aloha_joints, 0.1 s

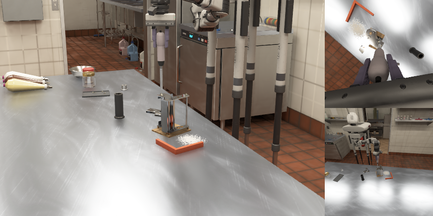R joints -80 106 83 61 81 102 137, 666 473 364, 2 5 -100, 86 -50 -1, 35. Torso joints 668. Base. Camera 1283 2102 648, -34 -89 -30, -93 36 -1
[-1.390, 1.854, 1.443, 1.068, 1.421, 1.780, 2.386, 0.32, 0.668, 0.000, 0.000, 0.000]

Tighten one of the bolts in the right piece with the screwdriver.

[-1.440, 1.842, 1.432, 1.178, 1.422, 1.748, 2.327, 0.00, 0.668, 0.000, 0.000, 0.000]
